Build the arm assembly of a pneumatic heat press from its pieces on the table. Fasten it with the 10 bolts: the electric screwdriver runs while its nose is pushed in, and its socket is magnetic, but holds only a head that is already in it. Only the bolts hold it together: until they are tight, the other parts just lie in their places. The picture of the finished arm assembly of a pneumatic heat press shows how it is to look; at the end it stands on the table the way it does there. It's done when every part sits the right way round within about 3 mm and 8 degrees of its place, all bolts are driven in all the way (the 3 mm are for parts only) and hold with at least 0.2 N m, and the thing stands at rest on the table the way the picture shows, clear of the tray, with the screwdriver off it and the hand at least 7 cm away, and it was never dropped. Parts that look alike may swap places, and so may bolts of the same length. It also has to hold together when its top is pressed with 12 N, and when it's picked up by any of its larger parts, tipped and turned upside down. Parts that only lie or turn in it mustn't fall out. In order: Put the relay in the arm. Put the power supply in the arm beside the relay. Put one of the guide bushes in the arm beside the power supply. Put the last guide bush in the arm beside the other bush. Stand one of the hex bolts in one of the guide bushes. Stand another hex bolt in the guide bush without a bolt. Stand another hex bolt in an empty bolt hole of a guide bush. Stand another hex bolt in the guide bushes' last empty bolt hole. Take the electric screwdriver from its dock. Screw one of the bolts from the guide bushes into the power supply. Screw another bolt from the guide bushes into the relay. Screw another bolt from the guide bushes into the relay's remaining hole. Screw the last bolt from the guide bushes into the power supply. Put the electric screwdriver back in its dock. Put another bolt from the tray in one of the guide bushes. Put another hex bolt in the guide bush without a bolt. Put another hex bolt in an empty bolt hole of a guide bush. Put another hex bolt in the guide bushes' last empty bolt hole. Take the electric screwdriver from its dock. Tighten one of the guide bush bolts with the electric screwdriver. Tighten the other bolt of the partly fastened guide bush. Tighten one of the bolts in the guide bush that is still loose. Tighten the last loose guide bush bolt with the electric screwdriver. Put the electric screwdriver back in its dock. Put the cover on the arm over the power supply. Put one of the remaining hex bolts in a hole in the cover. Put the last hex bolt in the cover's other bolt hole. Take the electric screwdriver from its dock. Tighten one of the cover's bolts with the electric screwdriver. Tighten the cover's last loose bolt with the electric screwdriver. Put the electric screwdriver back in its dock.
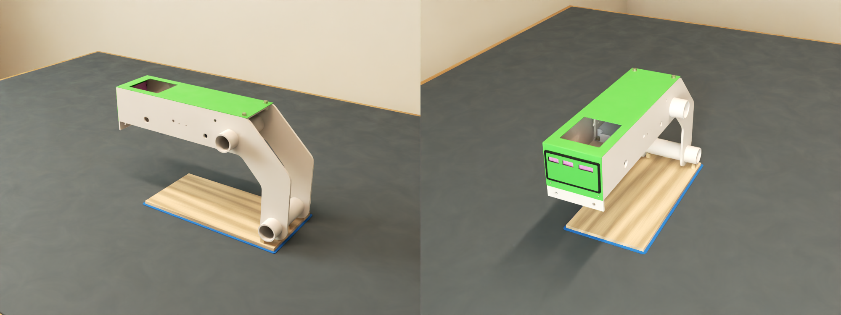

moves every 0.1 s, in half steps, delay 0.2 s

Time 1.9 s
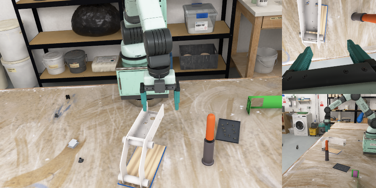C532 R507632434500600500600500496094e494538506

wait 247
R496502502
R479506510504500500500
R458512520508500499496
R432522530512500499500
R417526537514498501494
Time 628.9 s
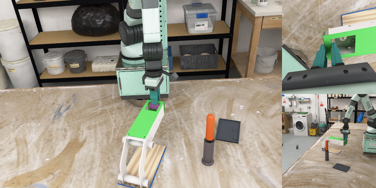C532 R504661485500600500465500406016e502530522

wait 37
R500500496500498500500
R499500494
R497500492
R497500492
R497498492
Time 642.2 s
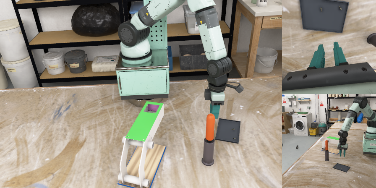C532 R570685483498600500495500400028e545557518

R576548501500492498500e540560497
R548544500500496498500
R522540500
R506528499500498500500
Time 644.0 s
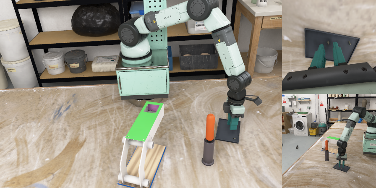C532 R586700484498600501502501400022e555574517

R500512500
R498510500
R498508500
R500508500
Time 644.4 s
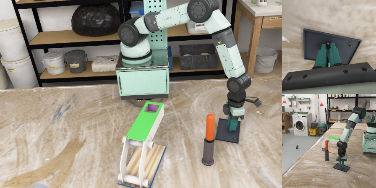C532 R586702484498600500504501400011e556576517

R500506500
R500506500
R500506500
hold
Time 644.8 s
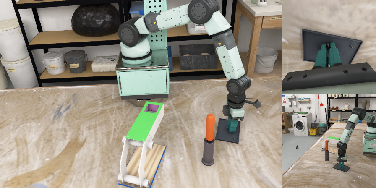C532 R586704484498600500504501400011e556577516

R500500500
hold
hold
hold
hold
hold
R500500500500500500489
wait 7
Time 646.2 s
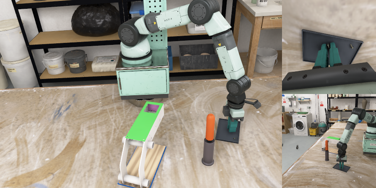C532 R586704484498600500504501400006e556577516

hold
R500494500
R500484500
R500478500
R500478500
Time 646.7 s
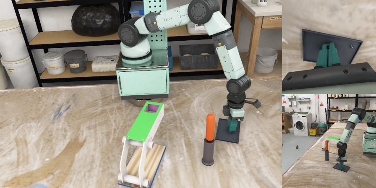C532 R586703484498600500504501400006e556576517

R500484500
hold
hold
hold
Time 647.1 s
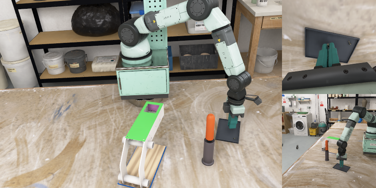C532 R586699484498600500504501400006e555574517

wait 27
R496498498500484500500
R491496493500466500500
R487494489500452500500
R485494487500444500500
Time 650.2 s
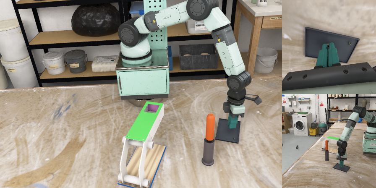C532 R586699483498600500512500401006e554573516

R485494489500442500500
R483494487500442500500
R485496487500442500500
R487498489500442500500
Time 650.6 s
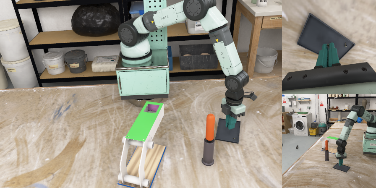C532 R583698481498600499550500414006e550571512

R489512493500460500500
R494526497500484500500
R498528500
R500518498
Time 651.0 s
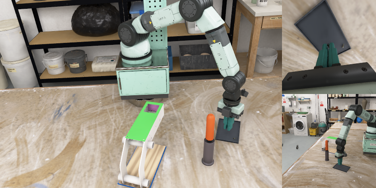C532 R580699479499600499576500435006e547572508

R500510500
R502506500
hold
hold
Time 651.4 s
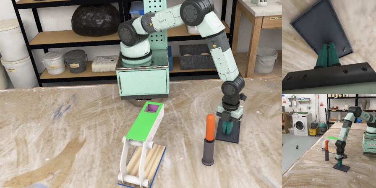C532 R580703479499600499577500436006e548575507

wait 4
R498504500
R498508500
R500508500
R500506500
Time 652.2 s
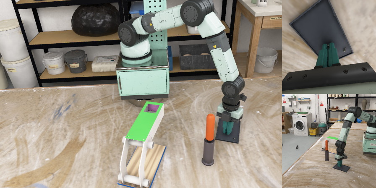C532 R580703479499600499576500435006e548575507

R500504500
R500500500
hold
hold
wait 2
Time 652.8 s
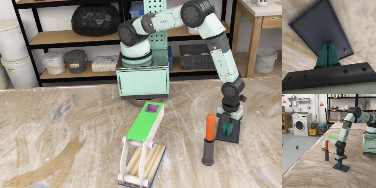C532 R580704479499600499576500435006e548576507

hold
R500500500500500500514
R500500500500500500510
hold
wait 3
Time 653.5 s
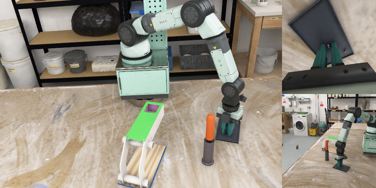C532 R580704479499600499576500435016e548576507

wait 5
R500500500500498500508
R500490502502492498500
R500476502506484495500
R502476504512470495500
R505488508515454493500
R505496510519442492500
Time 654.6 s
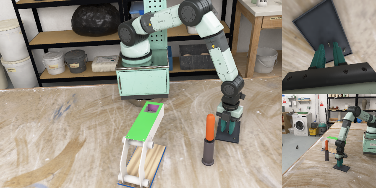C532 R580700479501600503584501445024e544573504

R505496510521440492500
R503496510522442494500
R501496510522442496500
R501494510522442500500
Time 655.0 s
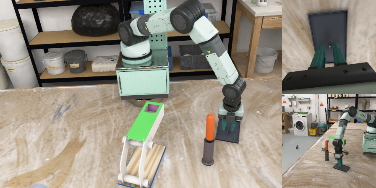C532 R581699481502598518599501486024e536578494

R499492510522442502500
R499492510523442506500
R497492508521442508500
R497492508521442508500
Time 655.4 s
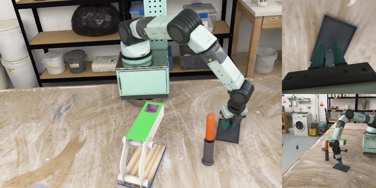C532 R581698483489594532596501529024e535586490

R497492506519442510500
R496492504517440515500
R496492502516442517500
R494494503516442517500
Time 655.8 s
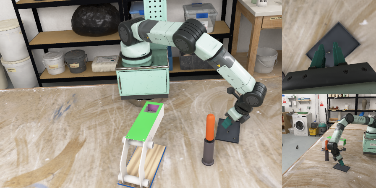C532 R580696485467587536574501567024e541596492

R494494501512442517500
R496492500510442519500
R498492498508442521500
R496494496506442522500
